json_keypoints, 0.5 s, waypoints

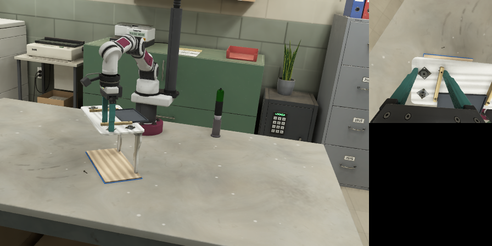R 544 15 204, -1 -1 -100, -79 -61 1, 65. Camera 1778 473 669, -94 -15 -32, -19 98 9
{"arm": {"points": [545.1, 15.4, 324.4, 578.2, 40.7, 204.0, 510.4, -11.3, 204.8]}}

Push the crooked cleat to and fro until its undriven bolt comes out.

{"arm": {"points": [545.7, 16.9, 324.3, 574.7, 39.6, 204.0, 515.8, -7.1, 204.5]}}
